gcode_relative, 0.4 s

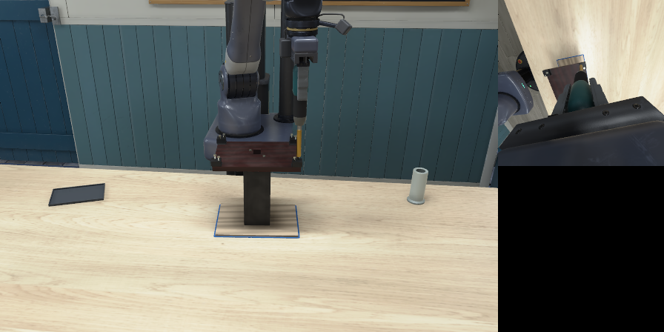R 532 201 364, 1 1 -100, 98 17 2, 34. Base. Camera 1507 202 649, -90 -10 -43, -11 99 -1

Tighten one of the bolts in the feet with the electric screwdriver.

G91 G1 X0.0 Y0.0 Z0.0 A0.0 B0.0 C0.0 S0.0
